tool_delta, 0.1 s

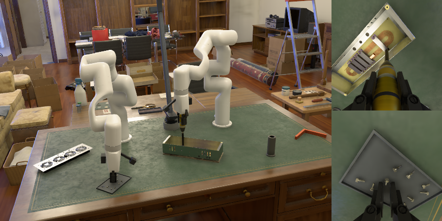R -290 827 1313, -10 99 -2, 15 0 -99, 11. L 56 675 1614, 0 100 0, -42 0 91, 33. Camera 856, -2 36 93, 100 5 0

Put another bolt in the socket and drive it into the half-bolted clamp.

R501499502500500500499 L498501506500500500467
